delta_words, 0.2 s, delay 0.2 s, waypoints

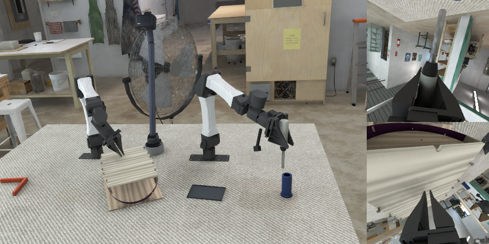R -338 717 1458, 56 77 -32, 76 -33 56, 10. L 346 613 1223, 63 27 -73, 76 0 66, 29. Camera 852, -3 37 93, 100 8 0

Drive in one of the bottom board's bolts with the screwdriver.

R down 1 away 1 cw 1 close 10 L left 80 up 10 near 30 cw 10 close 10
